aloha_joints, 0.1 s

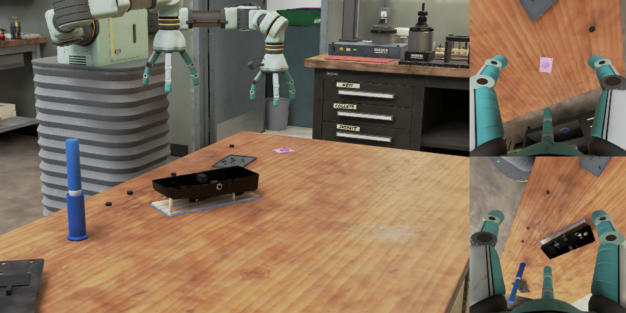R joints 106 49 -92 119 -114 115 -147, 418 -220 288, 0 0 -100, 100 -1 0, 142, tips 0 -82 147, 71 41 147, -71 41 147. L joints 91 40 -92 93 124 -107 87, 539 226 187, 1 1 -100, -100 0 -1, 138, tips 0 77 147, 66 -38 147, -66 -38 147. Torso joints 366. Base. Camera 1443 -1809 576, -44 86 -26, 89 46 0
[1.589, 0.695, -1.612, 1.615, 2.166, -1.864, 1.514, 0.97, 0.000, 0.077, 0.147, 0.066, -0.038, 0.147, -0.066, -0.038, 0.147, 1.848, 0.849, -1.602, 2.080, -1.991, 2.000, -2.561, 1.00, 0.000, -0.082, 0.147, 0.071, 0.041, 0.147, -0.071, 0.041, 0.147, 0.366, 0.000, 0.000, 0.000]

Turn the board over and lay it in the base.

[1.558, 0.676, -1.644, 1.646, 2.025, -1.852, 1.550, 0.84, 0.000, 0.067, 0.147, 0.057, -0.033, 0.147, -0.057, -0.032, 0.147, 1.848, 0.849, -1.602, 2.079, -1.991, 2.000, -2.561, 1.00, 0.000, -0.082, 0.147, 0.071, 0.041, 0.147, -0.071, 0.041, 0.147, 0.366, 0.000, 0.000, 0.000]
